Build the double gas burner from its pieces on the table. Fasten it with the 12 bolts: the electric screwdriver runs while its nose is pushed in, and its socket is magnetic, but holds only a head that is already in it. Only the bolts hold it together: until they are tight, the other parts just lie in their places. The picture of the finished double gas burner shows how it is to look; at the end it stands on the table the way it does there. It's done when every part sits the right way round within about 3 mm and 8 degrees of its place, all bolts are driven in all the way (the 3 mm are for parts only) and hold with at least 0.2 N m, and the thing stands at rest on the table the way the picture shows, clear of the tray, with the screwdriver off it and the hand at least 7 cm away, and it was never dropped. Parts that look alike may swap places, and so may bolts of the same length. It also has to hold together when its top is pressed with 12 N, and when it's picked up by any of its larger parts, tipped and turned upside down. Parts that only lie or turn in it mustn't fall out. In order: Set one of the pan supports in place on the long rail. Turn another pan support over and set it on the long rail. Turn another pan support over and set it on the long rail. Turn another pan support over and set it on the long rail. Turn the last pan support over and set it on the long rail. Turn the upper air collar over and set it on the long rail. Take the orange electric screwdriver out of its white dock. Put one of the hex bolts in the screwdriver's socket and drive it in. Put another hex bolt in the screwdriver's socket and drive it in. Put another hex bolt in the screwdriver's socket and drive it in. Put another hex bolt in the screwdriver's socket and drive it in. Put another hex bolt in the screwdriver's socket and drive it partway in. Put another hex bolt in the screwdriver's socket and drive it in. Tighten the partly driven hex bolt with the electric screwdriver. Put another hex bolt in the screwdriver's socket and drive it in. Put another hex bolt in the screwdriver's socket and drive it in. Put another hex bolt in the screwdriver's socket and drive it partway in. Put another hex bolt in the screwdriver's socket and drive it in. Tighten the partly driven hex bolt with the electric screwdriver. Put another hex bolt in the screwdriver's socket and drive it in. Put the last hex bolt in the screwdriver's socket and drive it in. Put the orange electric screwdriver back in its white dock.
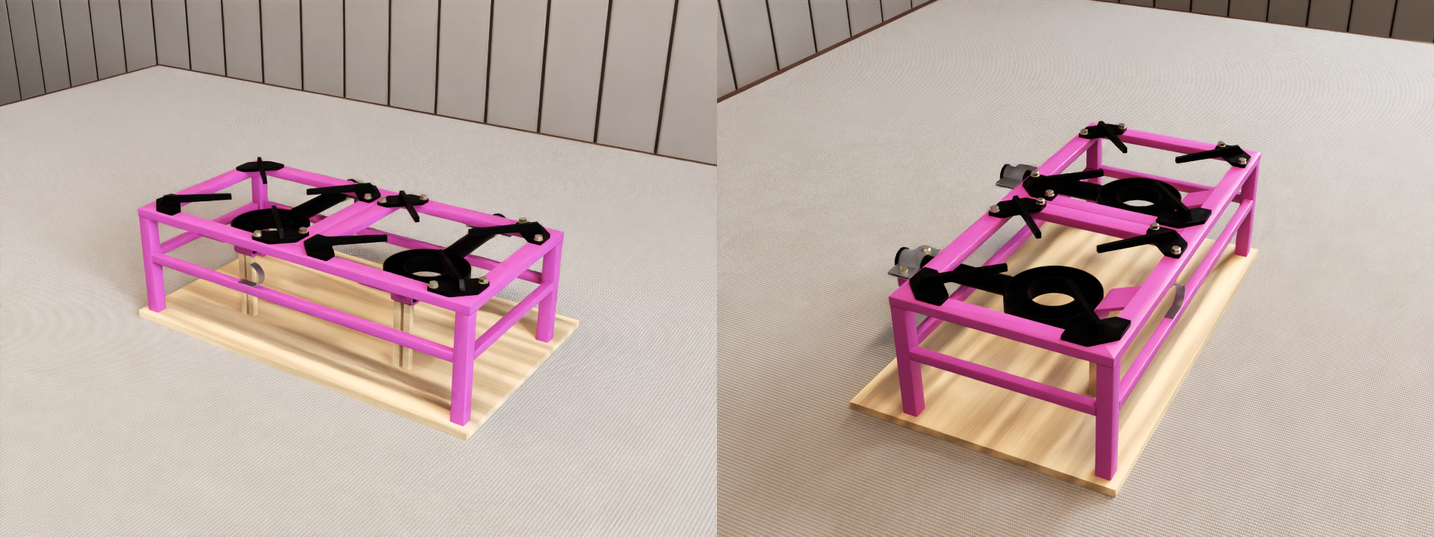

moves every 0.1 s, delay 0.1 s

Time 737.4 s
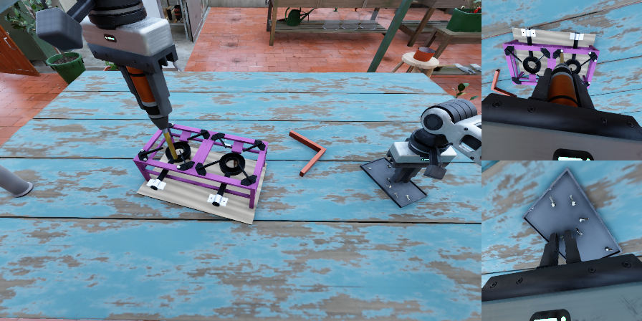C550 R614614328517599498402517512012e620556259 L464550321501600500409500542034e403522294 E500550

hold
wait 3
Re495512499
hold
hold
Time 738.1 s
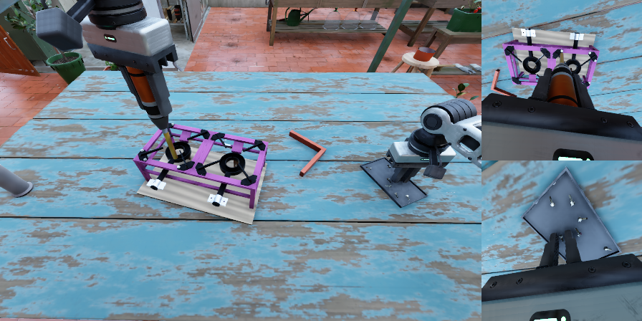C550 R613614328516599498402517512012e619558259 L464550321501600500409501542034e403522294 E500550

hold
R500499500
R500497500
R501493502500500503500
R502490506501500508500
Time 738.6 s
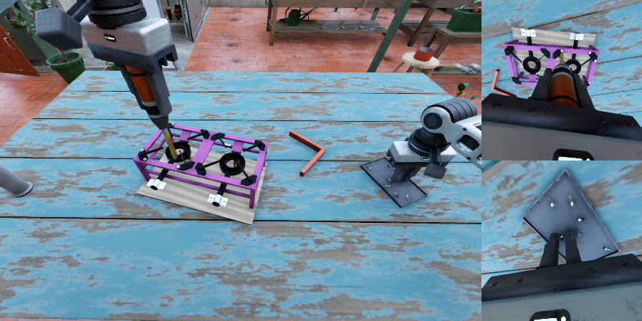C550 R613613328516599498402516512013e619559259 L464550321501600500409501542034e403522294 E500550

R501490508501500511500
R501492507501500510500
R500495505501500507500
R500498502
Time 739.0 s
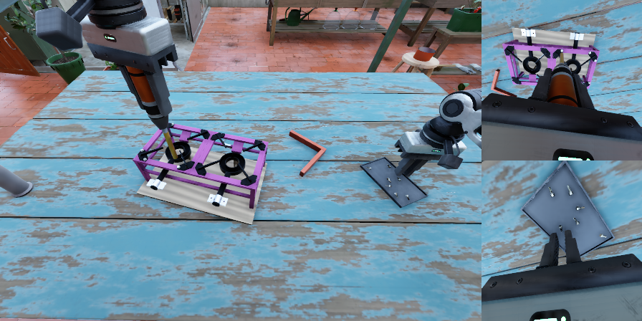C550 R614610331502600499401502512013e619557260 L464550321501600500409501542034e403522294 E500550

hold
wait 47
R500500500500500500496
R500502500
R500505500
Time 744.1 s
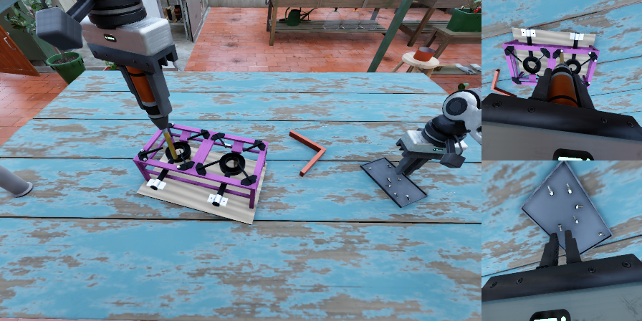C550 R614609332501600499401501512013e619557260 L464550321501600500409501542034e403522294 E500550

R500509500
R501510500
R501509500
R500507500
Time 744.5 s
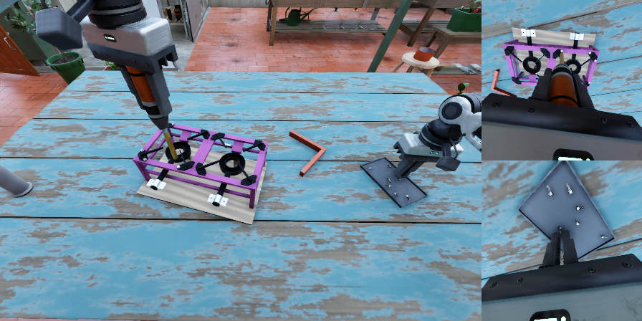C550 R614613332501600499401501512007e619558260 L464550321501600500409501542034e403522294 E500550

R500505500
R500503500
hold
R500501500500500500493
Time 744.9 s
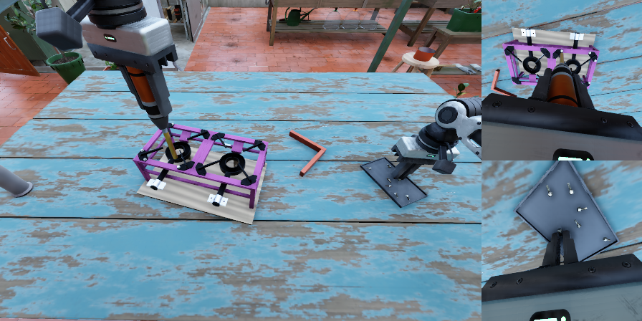C550 R614615332501600499401501512007e618559260 L464550321501600500409501542034e403522294 E500550

hold
hold
hold
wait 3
Re495510500
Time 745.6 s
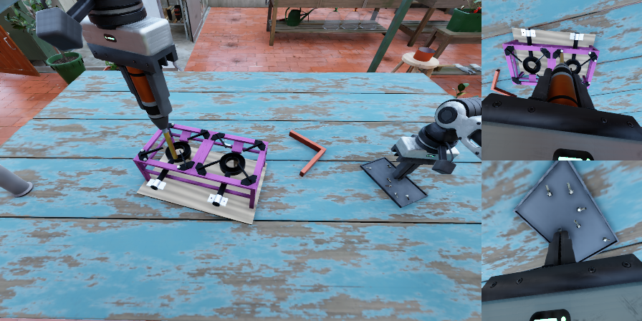C550 R614615332501600500401501512002e618559260 L464550321501600500409501542034e403522294 E500550

hold
hold
hold
hold
hold
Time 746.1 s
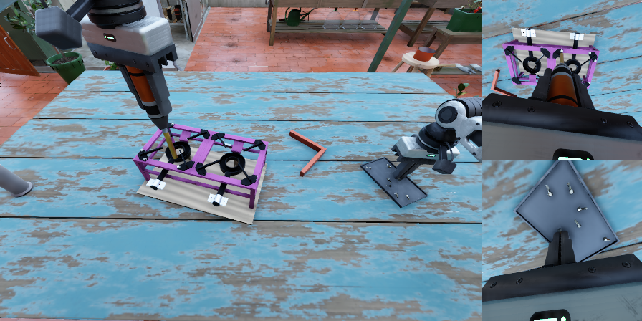C550 R614615332501600500401501512002e617562260 L464549321501600500409501542034e403522294 E500550

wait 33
R500499500 L505499500500499500500e502494501
R499495499500501501500 L512499500500497500500e506487503
R492491498499503503500 L522498500500495500500e513481506
R482488497497506507500 L532497501500492500500e521476508
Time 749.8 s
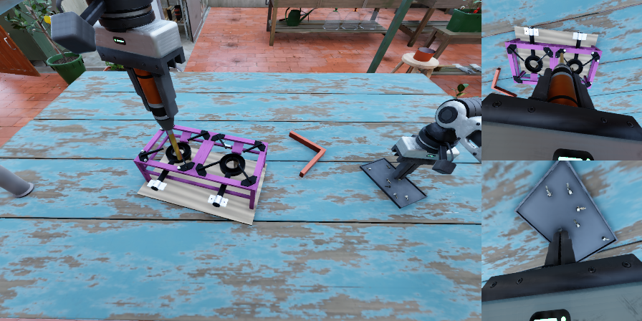C550 R613614331500600499401500513002e617562260 L468550321500600500408500540034e404520294 E500550

R469488496494510512500 L542497501500490500500e531474511
R459488494492514516500 L549497502500489500500
R450489493489517519500e491507509 L552497501500488500500
R445490493486519521500e492504509 L553498501501487500500
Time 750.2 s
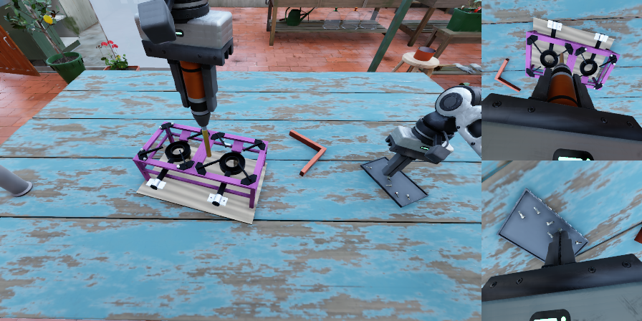C550 R598606328481598492406484530002e614561261 L485546320500600499403500525034e415508298 E500550

R442490493484519522500e493502509 L553498500501487499500
R441489493483518521500 L553498500500488499500
R441489493481517520500e489510507 L551498500500489499500
R442490492479517520500e490509506 L548499500501489500500
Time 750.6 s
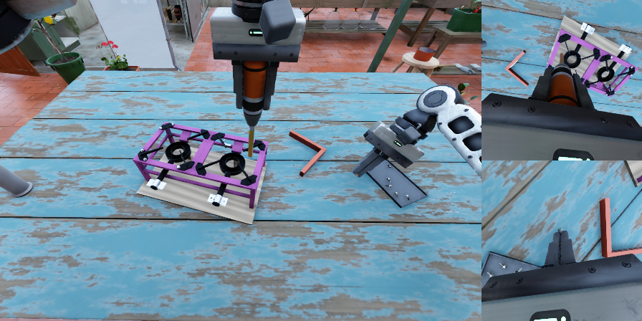C550 R574604326449583480426469560002e611565266 L509548322500600499400500507034e437507304 E500550

R443488492478516520500 L540500499501491500500
R443486492477514519500 L530501499500493500500
R444486492476512518500 L518503500500495499500
R446488492475510518500 L508504500
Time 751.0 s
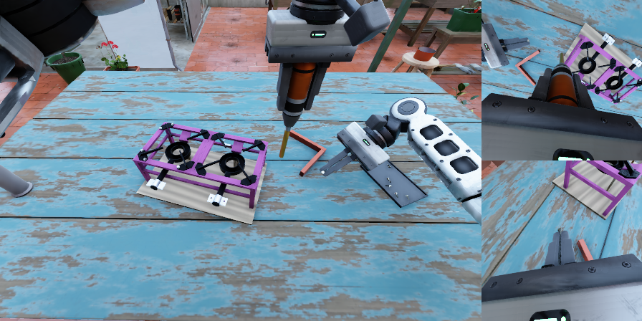C550 R549598323423557471450476583002e605571268 L524549321500600500400500495034e455506304 E500550

R450489493476508517500 L503502500
R457489495479506514500
R468492497484504510500
R479495498490503506500
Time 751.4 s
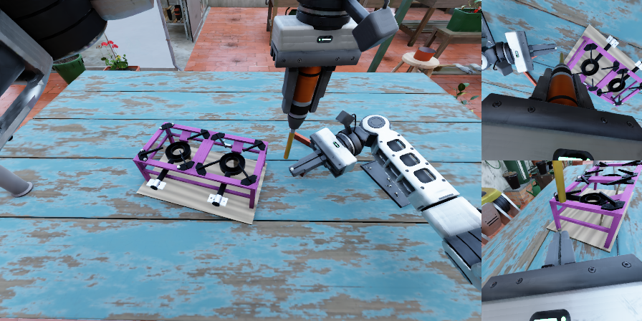C550 R529594320410528466463495593002e596579269 L526550321500600500400500493034e457507303 E500550

R489498499495502503500
hold
R500500500
hold
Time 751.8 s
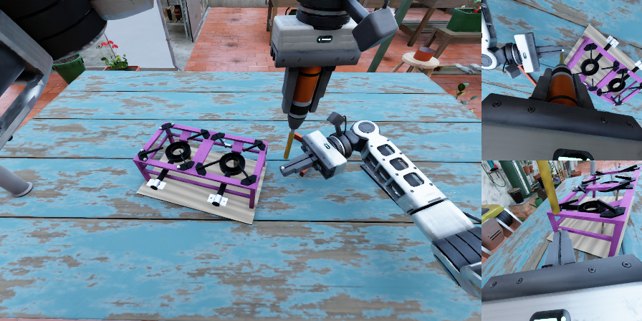C550 R525593320408521466465501594002e593582269 L526550321501600500400501494034e457507304 E500550

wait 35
L499502499
L499508498
L498513497
L498514497
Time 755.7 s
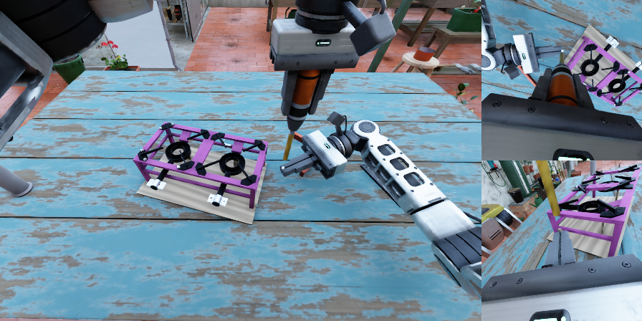C550 R525593320408522466465500594002e593582269 L525551321501600500400501494034e456508304 E500550

L499511498
R500499500 L500507499
L500505500
L500504500500502500500
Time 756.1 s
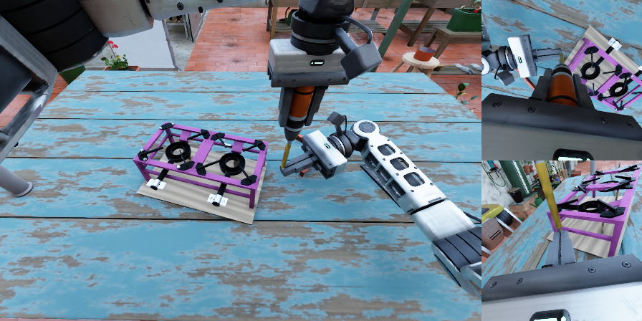C550 R525593320408521466465500594002e593582269 L525557320501600500400501494034e455511305 E500550

L500503500500505500500
L500502500500508500500
L500501500500511500500
L500501500500512500500
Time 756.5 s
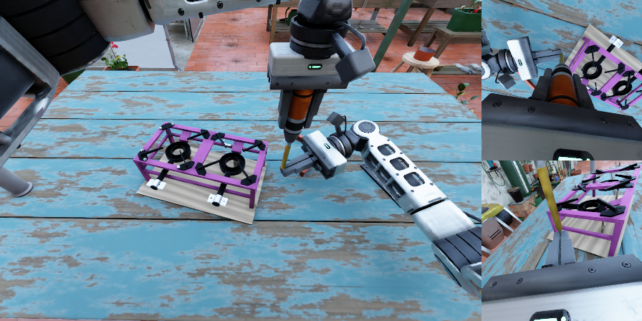C550 R525593320409522466465501594001e593582269 L525558320501600500400501500034e455511305 E500550

L500501499500512501500
L500501499500511501500
L500501499500511500500
L500502500500512500500
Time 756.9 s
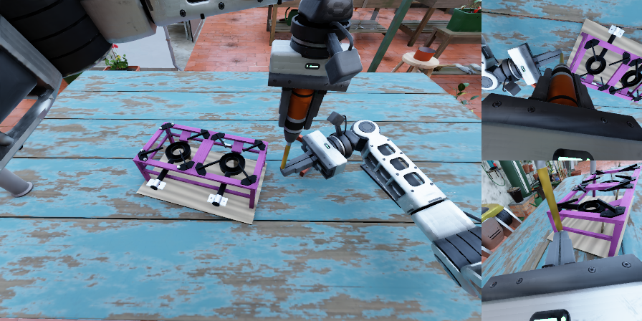C550 R525593320409522466465500594001e593582269 L525557320500600500401500517034e455512305 E500550

R500499500 L500502500500512500500
L500501500500512500500
L500501499500510500500
hold
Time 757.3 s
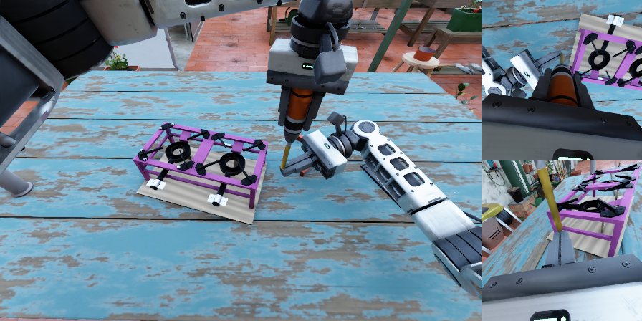C550 R525593320409522466465500594002e593582269 L525557320501600500406501534034e455513305 E500550

hold
hold
hold
Le506533504
hold
